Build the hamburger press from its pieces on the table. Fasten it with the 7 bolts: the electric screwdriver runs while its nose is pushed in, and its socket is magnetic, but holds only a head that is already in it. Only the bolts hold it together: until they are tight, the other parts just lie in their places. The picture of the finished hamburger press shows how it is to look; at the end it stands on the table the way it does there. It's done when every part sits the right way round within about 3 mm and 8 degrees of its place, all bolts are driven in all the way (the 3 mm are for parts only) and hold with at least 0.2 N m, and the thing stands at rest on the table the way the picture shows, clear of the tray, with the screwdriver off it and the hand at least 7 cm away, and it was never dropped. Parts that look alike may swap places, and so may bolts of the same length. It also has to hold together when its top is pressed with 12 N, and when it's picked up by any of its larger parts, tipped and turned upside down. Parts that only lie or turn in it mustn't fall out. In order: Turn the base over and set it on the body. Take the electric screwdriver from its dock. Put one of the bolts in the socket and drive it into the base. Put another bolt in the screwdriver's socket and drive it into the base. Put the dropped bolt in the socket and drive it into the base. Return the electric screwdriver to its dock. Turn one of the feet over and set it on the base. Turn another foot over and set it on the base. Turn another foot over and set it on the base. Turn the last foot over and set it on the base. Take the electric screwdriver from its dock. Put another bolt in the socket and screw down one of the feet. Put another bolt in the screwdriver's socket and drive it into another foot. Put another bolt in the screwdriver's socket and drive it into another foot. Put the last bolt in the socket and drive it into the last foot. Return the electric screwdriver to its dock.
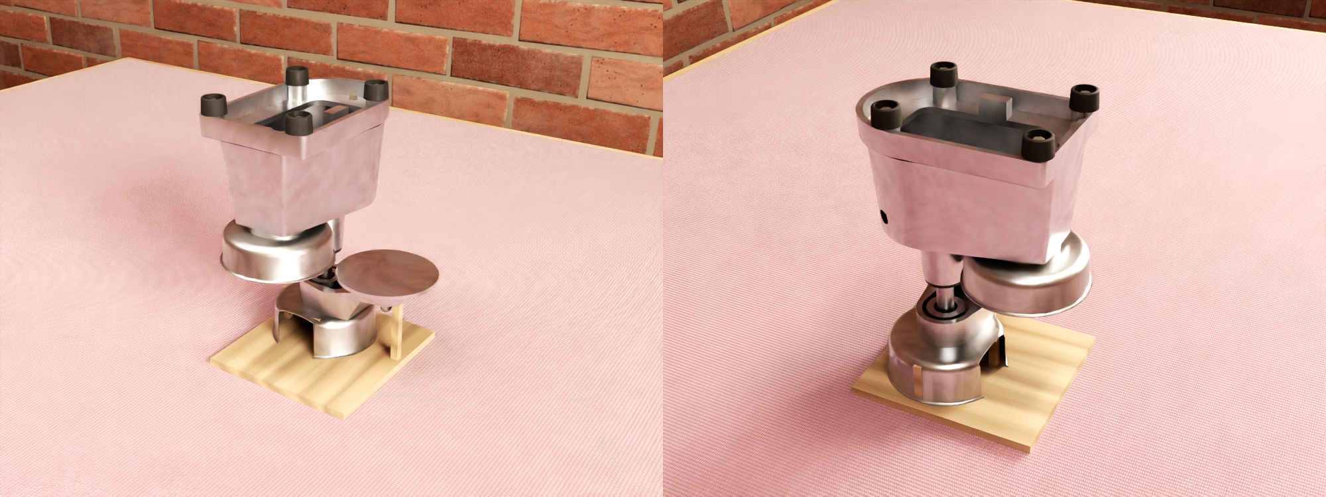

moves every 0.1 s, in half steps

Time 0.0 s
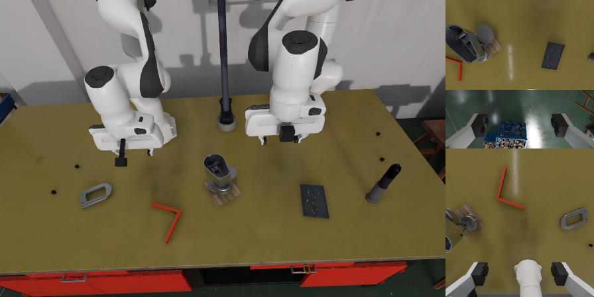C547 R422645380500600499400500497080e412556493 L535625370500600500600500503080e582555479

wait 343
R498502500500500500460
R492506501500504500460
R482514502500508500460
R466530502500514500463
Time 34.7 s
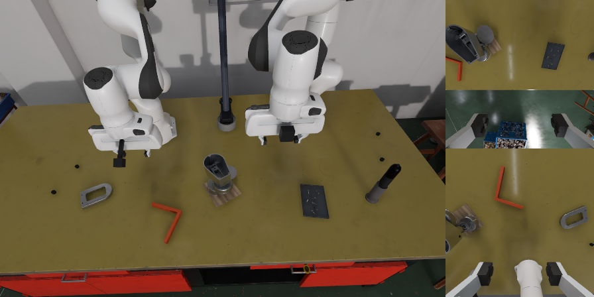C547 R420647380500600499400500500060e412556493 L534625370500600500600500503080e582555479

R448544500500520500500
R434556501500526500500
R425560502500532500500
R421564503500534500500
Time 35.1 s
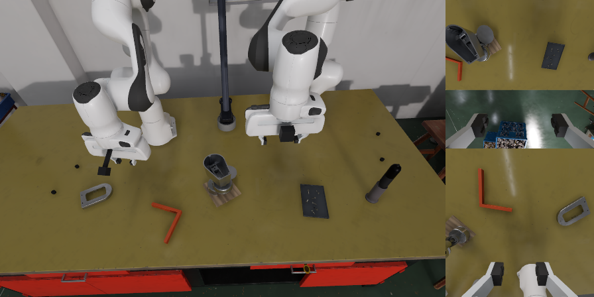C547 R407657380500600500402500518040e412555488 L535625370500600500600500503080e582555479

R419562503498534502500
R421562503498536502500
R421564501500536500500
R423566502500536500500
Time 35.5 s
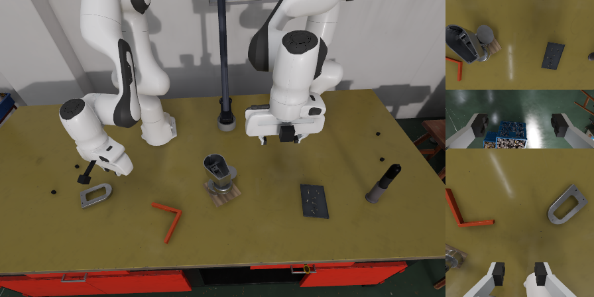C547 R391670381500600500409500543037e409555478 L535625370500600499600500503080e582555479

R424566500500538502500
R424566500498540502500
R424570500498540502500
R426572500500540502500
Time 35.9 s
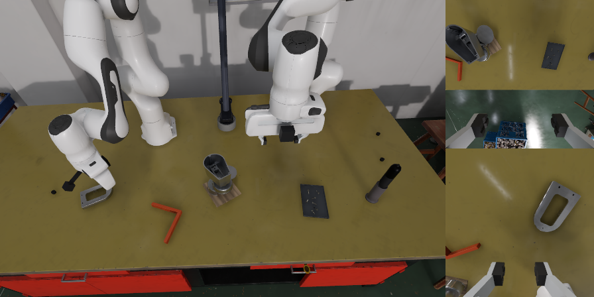C547 R375684381500600500425500566037e402556463 L535625370500600499600500503080e582555479

R430572498500540502500
R434572499498540502500
R440572499498536500500
R456564501500528500500
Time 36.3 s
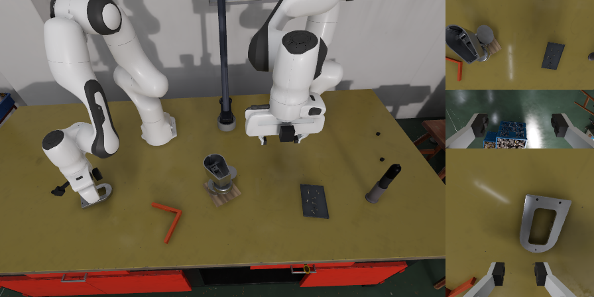C547 R361699381500600500447500584037e391561448 L535625370500600499600500503080e582555479

R470550501500520502500
R484530500
R494516501
R498506500498500500500
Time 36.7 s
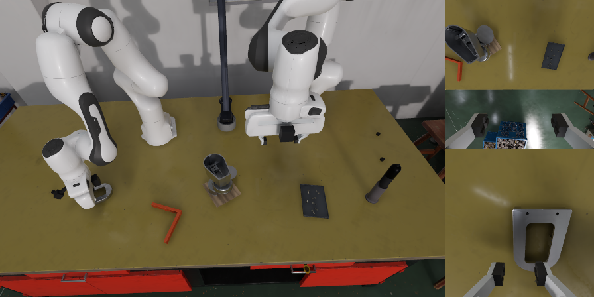C547 R357707381499600500454500589037e387565441 L534625370500600500600500503080e582555479

hold
hold
hold
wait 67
R500502500
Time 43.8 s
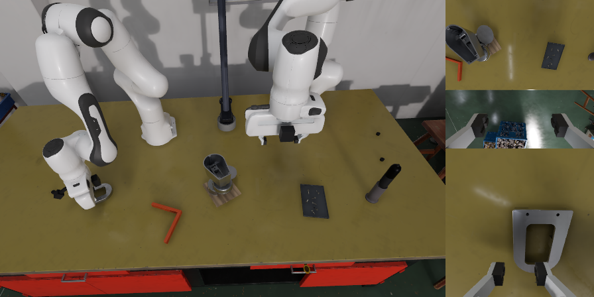C547 R357707381500600500454500589037e387565441 L535625370500600500600500503080e582555479

R500508500
R500516498
R498526498
R498534498500502500500
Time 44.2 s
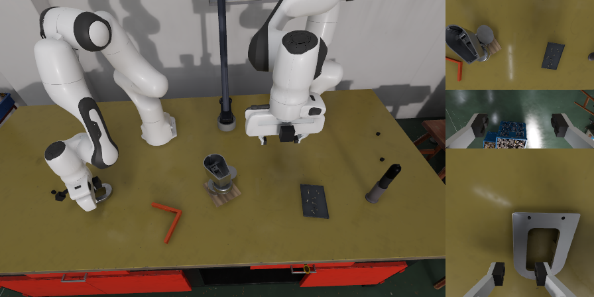C547 R357711381500600500455500589037e385567439 L534625370500600500600500503080e582555479

R500538500
R502534498
R500526500
R500518502
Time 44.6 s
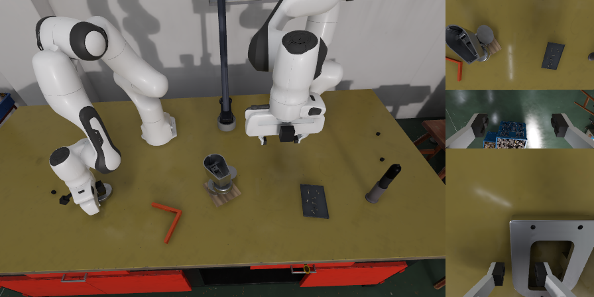C547 R357718381500600500455500589037e383571433 L534625370500600500600500503080e582555479

R498510502
R500506500
R500502500
hold
R500500500500500500462
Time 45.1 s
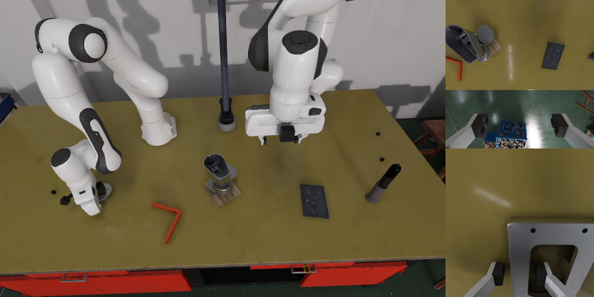C547 R357719381500600500455500589037e382572432 L535625370500600500600500503080e582555479

R500500500
hold
hold
hold
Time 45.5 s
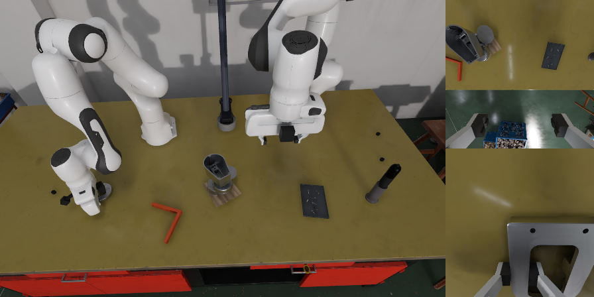C547 R357719381500600500455500589021e382572432 L535625370500600500600500503080e582555479

hold
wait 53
R500498500 L498500500500500502460
R500494500 L494504503499498508460
R500486500 L485508506500498516460
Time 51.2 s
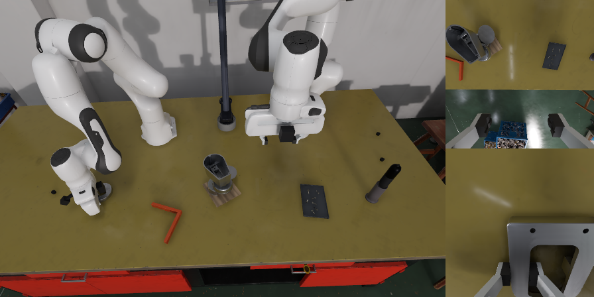C547 R357719381500600500455500589020e382572432 L534625370497600499600503503065e582555480

R500474500 L471514511501496528474
R506462499500498500500 L460518516502494540500
R518450500500496498500 L453522521501490550500
R534442500501494494500 L449522521502490557500
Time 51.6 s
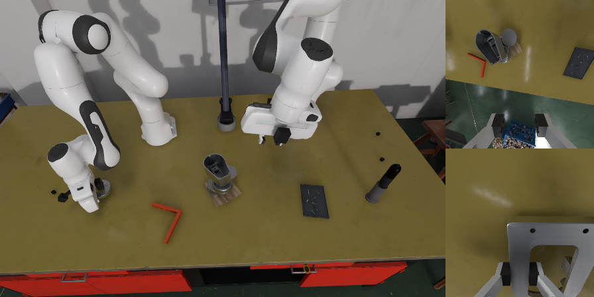C547 R359711381500600499454501589020e385567438 L526629373471596500596529507039e584554483

R550436501501492488500 L449520521501490561500
R564434505502490486500 L452518519503492561500
R572430506500488484500 L456516519503492561500
R574428506500488482500 L456516519505492561500
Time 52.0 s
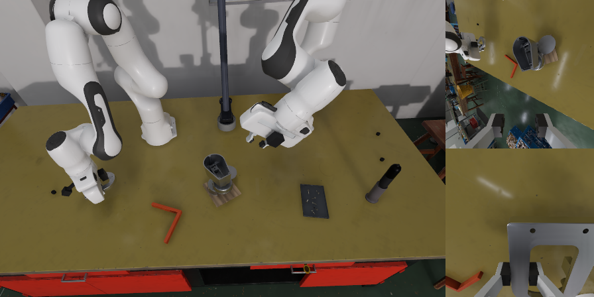C547 R371698382509600499448505585020e394560451 L516633377434575499575565514039e587555483

R576428504500488480500 L456512519507492561500
R578430503500486480500 L456514519508494559500
R580432503498486478500 L456514517508496559500
R582432501499486476500 L456512517508496559500
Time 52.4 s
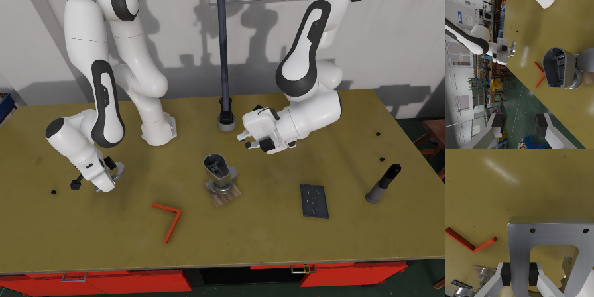C547 R386684383522597499442514580020e404555465 L507636381409542498540589520039e587554479

R582430501497484474500 L454510515508498557500
R580428503497484474500 L452508513508498553500
R580430503495484471500 L459508510506498541500
R585434499495484471500 L467506508505500529500
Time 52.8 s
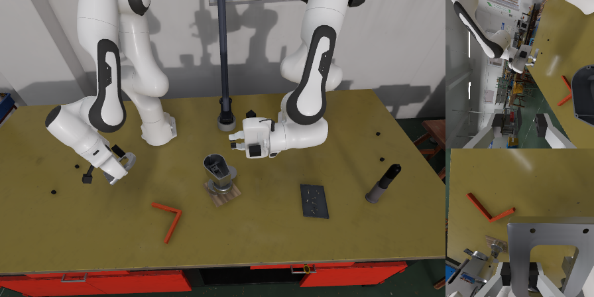C547 R403670383539592500437527573020e410555477 L498638384400507497506597525039e582555469

R587436497493484469500 L477502504502500514500
R587434497492484467500e511502529 L486500502501500506500
R585434495490484463500 L492498501
R587434495490484463500
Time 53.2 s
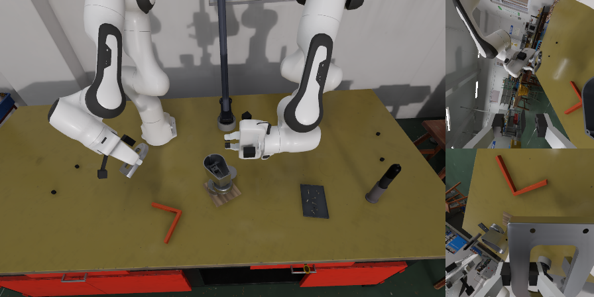C547 R421656383559581500437545563020e413555484 L494638385400500497499596526039e580556466

R589438496490484461500 L500500500
R591438496486486458500
R589442498485486456500
R587444497483488454500
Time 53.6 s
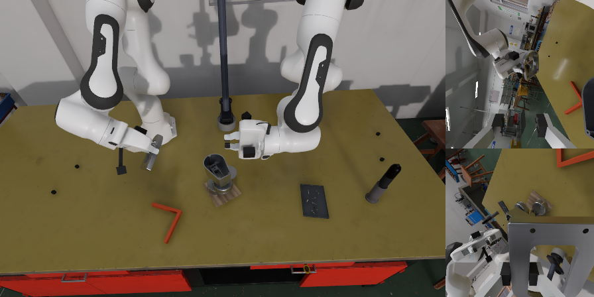C547 R440644382579562501447567552020e411555487 L494638385400500497499596526039e580556466

R589442494483488454500
R593440492483490452500
R595442494481492450500
R593446496481494450500
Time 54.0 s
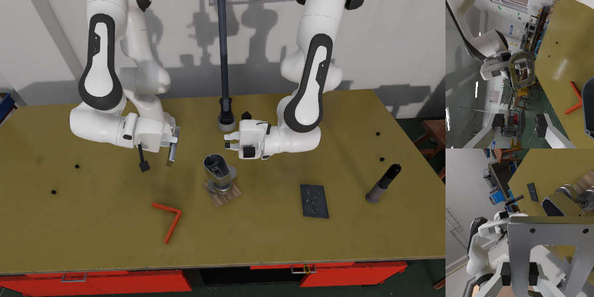C547 R459632381595532501470587538020e409555484 L494638385400500497499596526039e580556466

R589452498481496454500
R579460499484498460500
R564470501489500469500
R546480501494500479500
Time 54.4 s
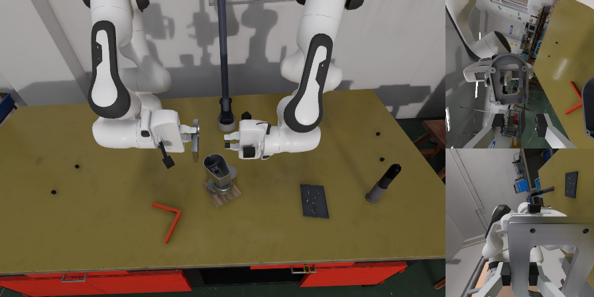C547 R475624381600505502495596527020e409555479 L494638385400500497499596526039e580556466

R528488499497500490500
R514496498
hold
hold
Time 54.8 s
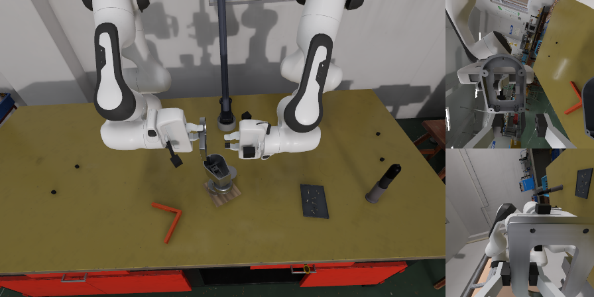C547 R479623381600500502499597526020e409555477 L494638385400500497499596526039e580556466

hold
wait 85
L494500499
L484500500
L470502503500500502500
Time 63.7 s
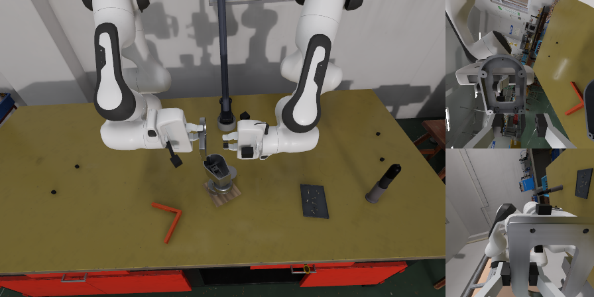C547 R479623381600500502499597526020e409555477 L492638385400500497499596527039e579556466

L460502502500500504500
L454502501
L452500499500498504500
L456498499
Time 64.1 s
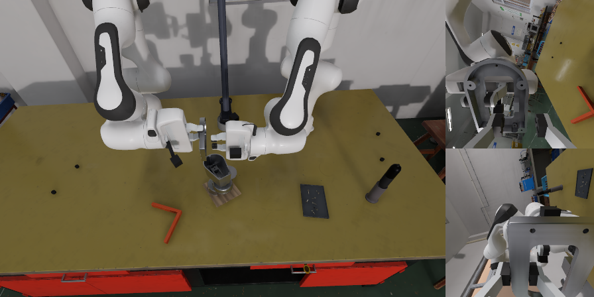C547 R479623381600500502499597526020e409555477 L483638385400497497496596526039e575557463

L464500498
L472498499
L478500500
L484500500
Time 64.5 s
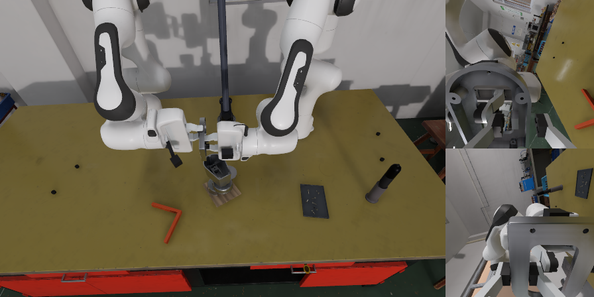C547 R479623381600500502499597526020e409555477 L477638384400497497496596526039e572558461

hold
L496500502
hold
L500500500500500500462
